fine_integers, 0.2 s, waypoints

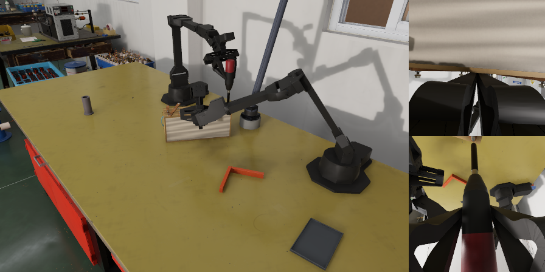R 168 8 282, 16 73 -67, -98 22 1, 35. L 273 -65 135, -57 -76 -31, 80 -60 -1, 0. Camera 1002 781 664, -58 -64 -50, -74 67 1
16830,842,28224,-14982,18779,6786,3549,27251,-6530,13461,19608,9923,-14294,0

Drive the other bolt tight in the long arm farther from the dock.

16830,839,28219,-14982,18783,6766,2549,27270,-6523,13462,19608,9921,-14277,0
